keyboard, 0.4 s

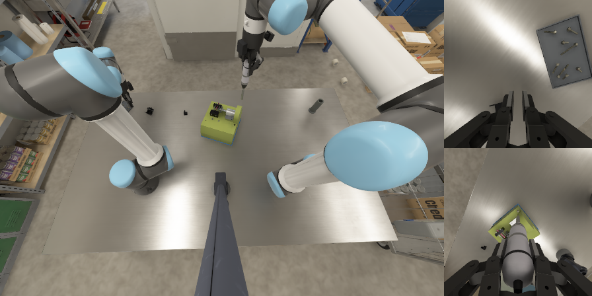R 108 446 555, 0 100 0, 53 0 -85, 34. L -565 729 602, -9 98 -20, -67 9 74, 13. Camera 840, 0 92 39, 100 0 0

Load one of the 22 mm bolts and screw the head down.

R> x10 L> a76 f29 w17 i15 e17 l1
